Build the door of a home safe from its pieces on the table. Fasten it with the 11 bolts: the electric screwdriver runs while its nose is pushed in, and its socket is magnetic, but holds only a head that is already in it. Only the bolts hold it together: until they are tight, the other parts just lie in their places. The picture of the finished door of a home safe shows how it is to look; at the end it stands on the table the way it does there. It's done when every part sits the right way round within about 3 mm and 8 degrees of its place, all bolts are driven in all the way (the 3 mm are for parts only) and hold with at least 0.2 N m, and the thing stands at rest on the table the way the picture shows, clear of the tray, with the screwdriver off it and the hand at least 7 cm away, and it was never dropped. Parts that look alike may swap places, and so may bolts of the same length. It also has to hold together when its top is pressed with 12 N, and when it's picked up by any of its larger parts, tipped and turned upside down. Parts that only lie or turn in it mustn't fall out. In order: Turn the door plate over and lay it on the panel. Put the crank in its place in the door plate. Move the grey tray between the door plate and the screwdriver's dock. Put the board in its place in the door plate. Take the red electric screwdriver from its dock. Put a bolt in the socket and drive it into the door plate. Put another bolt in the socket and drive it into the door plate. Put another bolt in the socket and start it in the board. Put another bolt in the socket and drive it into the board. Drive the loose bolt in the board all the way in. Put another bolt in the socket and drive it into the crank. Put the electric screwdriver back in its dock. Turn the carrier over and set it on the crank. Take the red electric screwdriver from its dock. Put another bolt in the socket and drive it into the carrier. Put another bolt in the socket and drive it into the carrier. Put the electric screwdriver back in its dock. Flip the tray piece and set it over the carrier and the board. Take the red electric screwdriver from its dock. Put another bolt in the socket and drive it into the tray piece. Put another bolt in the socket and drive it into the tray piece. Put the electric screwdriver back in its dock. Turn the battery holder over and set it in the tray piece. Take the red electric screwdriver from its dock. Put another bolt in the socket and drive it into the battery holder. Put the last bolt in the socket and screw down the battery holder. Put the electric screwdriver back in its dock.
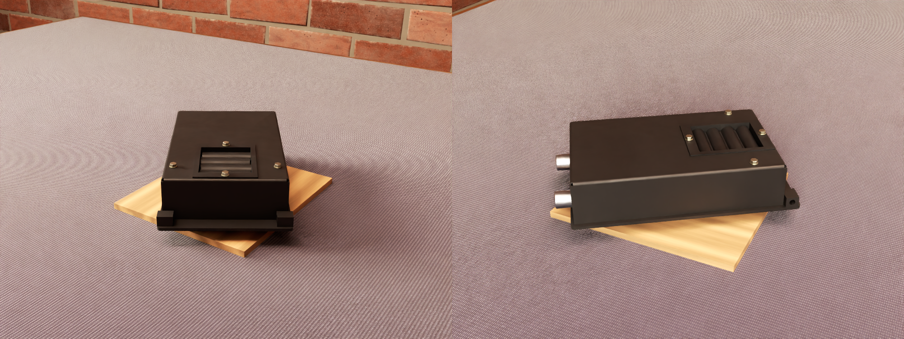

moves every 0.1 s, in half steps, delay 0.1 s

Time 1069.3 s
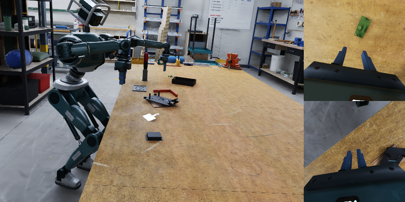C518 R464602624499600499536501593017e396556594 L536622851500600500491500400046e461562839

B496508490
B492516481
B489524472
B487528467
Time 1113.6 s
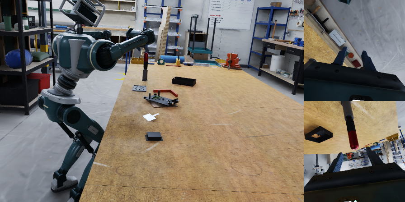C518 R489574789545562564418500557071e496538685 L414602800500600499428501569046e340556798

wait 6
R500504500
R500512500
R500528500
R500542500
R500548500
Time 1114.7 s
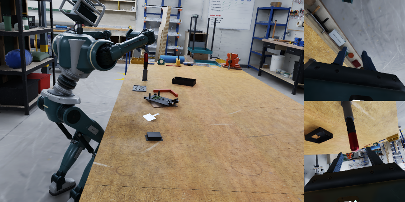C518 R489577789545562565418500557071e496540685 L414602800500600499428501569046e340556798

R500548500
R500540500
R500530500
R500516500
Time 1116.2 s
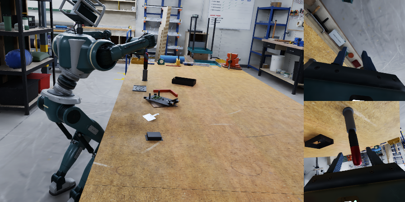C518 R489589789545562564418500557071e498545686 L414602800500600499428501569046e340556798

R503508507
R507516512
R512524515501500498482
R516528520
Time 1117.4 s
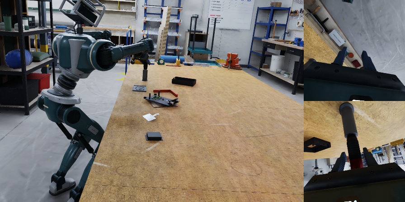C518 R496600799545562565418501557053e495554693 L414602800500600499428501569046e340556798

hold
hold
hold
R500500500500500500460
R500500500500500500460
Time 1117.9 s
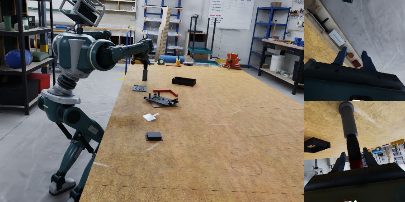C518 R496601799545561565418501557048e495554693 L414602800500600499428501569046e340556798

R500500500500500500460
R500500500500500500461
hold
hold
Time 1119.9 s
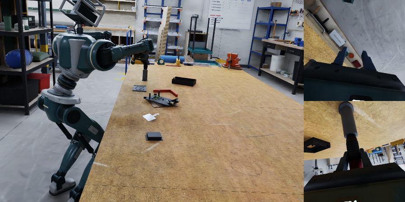C518 R496599799545562565418501557034e495553693 L416604797500600499428501569046e341557798

R496434502 L529544452
R497424501 L533544450
R501422498 L528536458
R501424498 L522526471
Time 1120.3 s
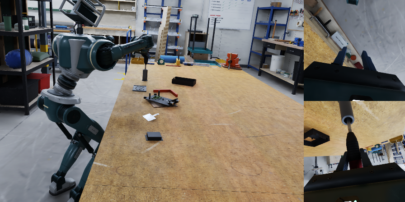C518 R496586799545562565418501557034e494547692 L422613788500600499428500569046e347559799

R494430491 L513516484500498500500
R487438479
R481450461
R474464442
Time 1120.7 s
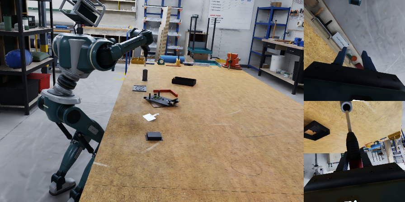C518 R494572796545562565418501557034e493540689 L424616785500600499427500569046e351561799

R467476427
R462486420
R457490414
R451488407
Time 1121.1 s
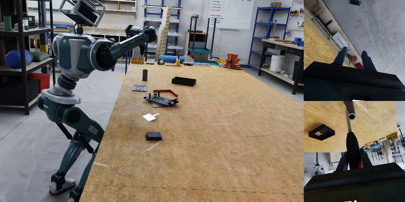C518 R486567778545561565417501556034e499534676 L424616785500600499427500569046e351561799

R455488412500500500500
R464490428
R475494447
R486496467
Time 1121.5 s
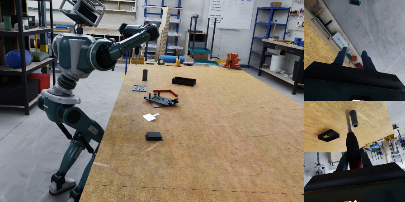C518 R478565762545561565417501556034e501530668 L424615785500600499427500569046e351561799

R492500483
R497500493
hold
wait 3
B500500497
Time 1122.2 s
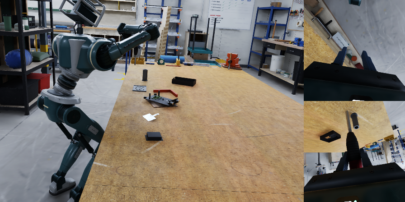C518 R477565760545561565417501556034e501530666 L424615785500600499427500569046e351561799

B500500486
B500500468
B501501455
B501501452
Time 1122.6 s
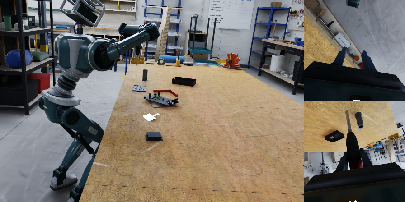C518 R482565754549561562421501562034e501530661 L431615782500600499432500573046e356561801

B500501461
B500500479
B500500488
B500500479
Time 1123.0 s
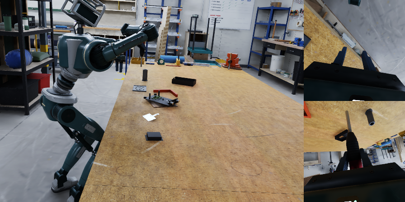C518 R490565744555561557428501569034e498530648 L442615777499600499440500580046e372561804

B500501462
B501501452
B501500454
B500500468
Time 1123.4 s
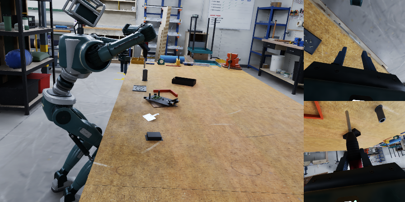C518 R497565732561561550436501577034e496530638 L453615771499600499449500586046e384561805

R498498499 B500500484
B500501486
B500501472
B500501456
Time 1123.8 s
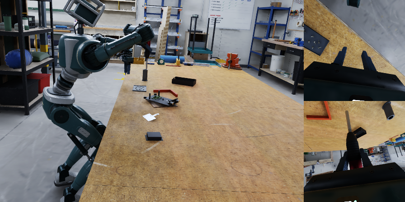C518 R501565724565561545443501582034e491530628 L461616766499600499456500590046e397561805

B501500451
B501500460
B500500477
B500501487
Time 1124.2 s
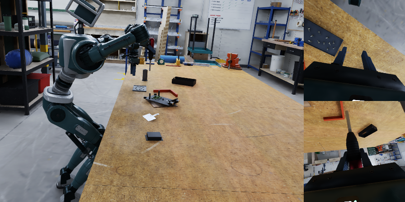C518 R506565710570561537452501588034e485530616 L471616756499600500467500594046e413561803

B500501480
B500501463
B500500452
B500500453
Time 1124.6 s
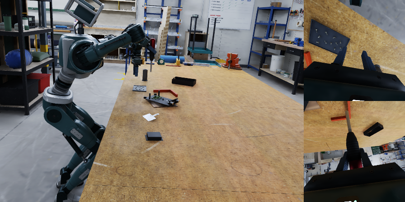C518 R509565698573561530461501592034e479530607 L479615748499600500476500597046e425561800

B500500466
B500501484
B500501487
B500501474
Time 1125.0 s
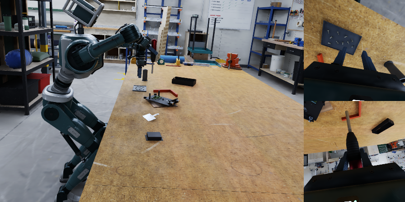C518 R510565690575561525468501595034e474530600 L484616741499600500484500599046e434561797

B500500457
B500500452
B500501458
B500501475
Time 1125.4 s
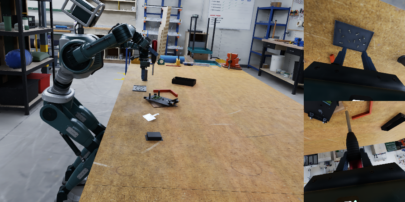C518 R511565675577561516480501598034e466530592 L491615729499600500495500600046e446561792

hold
hold
hold
hold
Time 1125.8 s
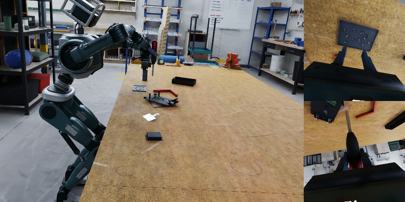C518 R511565672578561514482501598034e462530589 L492615727499600500498500600046e451561789

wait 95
L498500499500498500500
L493504500500490500500
L488510499501478498495
L477520499501458498500
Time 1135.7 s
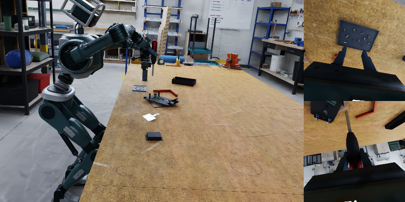C518 R511565672578561514482501598034e462530589 L492616727499600500495500600046e451561790

L464528496502444497500
L464536493502440497495
L468538493501442496500
L474538495499456497495
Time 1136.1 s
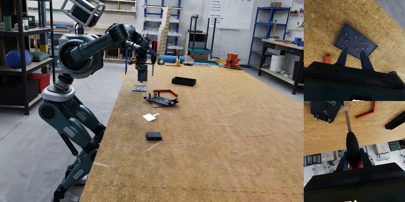C518 R511565672578561514482501598034e462530589 L485622726501600501458499591036e449563791

L482536498500472500500
L491528499500486500495
L498516499
L498508499500498500495
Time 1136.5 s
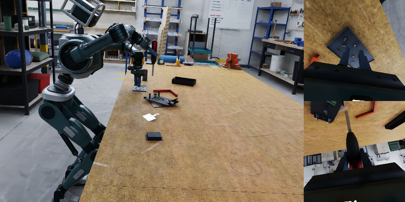C518 R511565672578561514482501598034e462530589 L481630725502600502438500578026e449567792

hold
L500500500500500500495
hold
L500500500500502500495
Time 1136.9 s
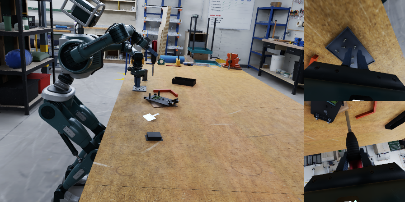C518 R511565672578561514482501598034e462530589 L481630725502600502437500578016e449567791

hold
L500500500500500500500
hold
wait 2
L500498500500500500503
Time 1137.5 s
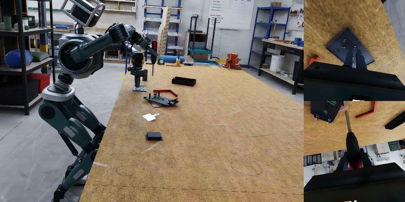C518 R511565672578561514482501598034e462530589 L481630725502600502438500578011e449567791

hold
L500500500500500500496
hold
hold
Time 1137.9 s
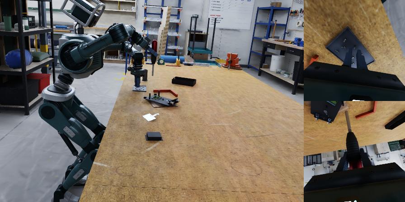C518 R511565672578561514482501598034e462530589 L481630725502600502438500578011e449567791

hold
hold
hold
L500500500500500500503
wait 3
L500498500500500500503
L500498500500500500503
L500500500500500500496
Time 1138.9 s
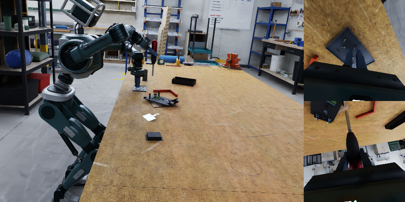C518 R511565672578561514482501598034e462530589 L481630725502600502438500578014e449567791

hold
hold
hold
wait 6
L502506501500498500500
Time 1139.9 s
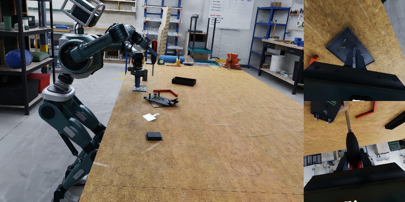C518 R511565672578561514482501598034e462530589 L481630725502600502438500578009e449567791

L503510502500496500500
L502510501
L501508498
L501508498
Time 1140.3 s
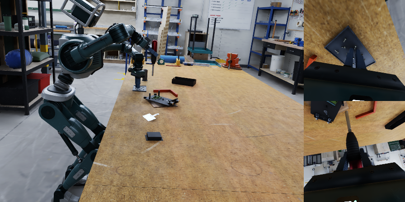C518 R511565672578561514482501598034e462530589 L482632725502600502436500577009e449568791

L500508500
L499508502e500496500
L500508500
L500500500
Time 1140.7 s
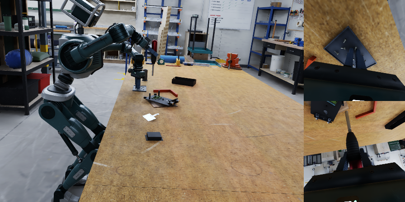C518 R511565672578561514482501598034e462530589 L482633725502600502436500577009e449567791

hold
hold
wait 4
L499500502500500500491
hold
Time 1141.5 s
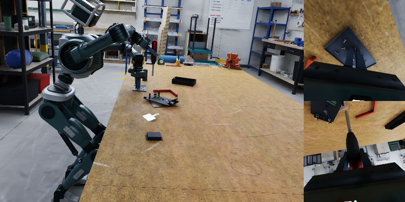C518 R511565672578561514482501598034e462530589 L482633725502600502436500577009e449567791

hold
hold
hold
hold
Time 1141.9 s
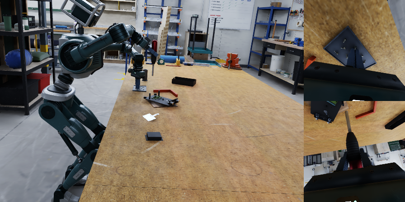C518 R511565672578561514482501598034e462530589 L482633725502600502436500577002e449567791

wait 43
L500498500
L500490500
L501482496497496498500
L506472487486488496500
L513468477474480495500
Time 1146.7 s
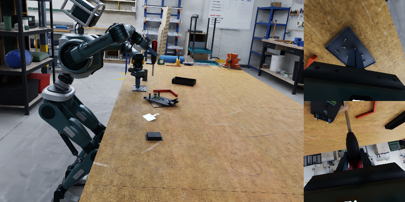C518 R511565672578561514482501598034e462530589 L482631725503600500435502576002e448567792

L519468467462470496500
L525472459450460496500
L529476452441454499500
R499498502 L532476449433452503500
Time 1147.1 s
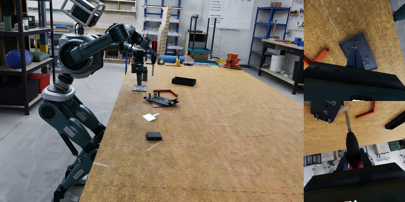C518 R511565672578561514482501598034e462530589 L486625718508597475421521557002e443568796

R498498506 L533474450431454510500
R496500517 L532472452432458512500
R494502527 L529472452433462518500
R492506538 L527472453431468521500
